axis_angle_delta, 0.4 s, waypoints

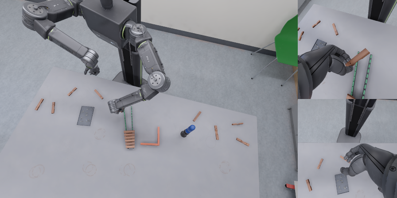R 351 18 290, 52 -43 -74, -77 14 -63, 25, tips 13 21 104, 20 58 105, 6 58 105, -8 34 55, -18 33 50. L 401 286 112, -13 43 -89, 9 90 42, 12, tips 13 -29 104, 19 -53 105, 5 -53 105, -8 -36 47, -18 -35 43. Base. Camera 630 590 1137, -36 -17 -92, -53 85 5

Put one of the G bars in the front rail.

right position: 0.0 0.0 0.0; gripper: 2.4; thumb: 0.0 0.0 0.0; index: 0.0 0.0 0.0; middle: 0.0 0.0 0.0; ring: 0.0 -0.1 -0.1; little: 0.1 0.0 0.0
left position: -0.4 8.2 -4.3; rotation: -0.66 -0.08 -0.74 27.4; gripper: 0.0; thumb: 0.1 -1.2 -0.4; index: 0.0 0.6 -0.2; middle: 0.0 0.5 -0.2; ring: 0.0 0.0 0.0; little: 0.0 0.0 0.0
